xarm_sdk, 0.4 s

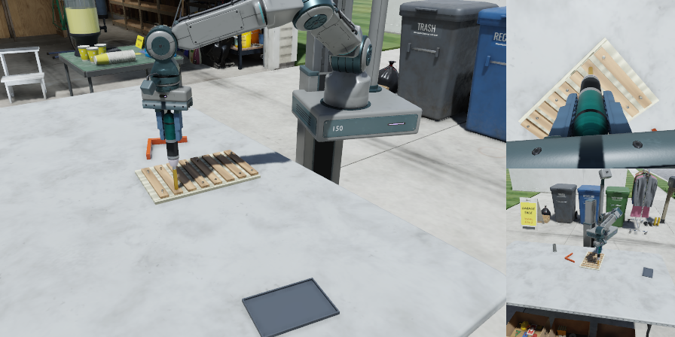R 318 -573 171, 0 0 -100, -36 -93 0, 30. Base. Camera 1304 -560 556, -88 17 -44, 20 98 0
arm.set_servo_cartesian([317.8, -573.3, 171.2, -179.9, 0.0, -21.0])
arm.set_gripper_position(229)
base.move(0.0, 0.0, 0.0)

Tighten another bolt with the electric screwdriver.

arm.set_servo_cartesian([317.8, -573.4, 167.4, -180.0, 0.1, -21.0])
arm.set_gripper_position(0)
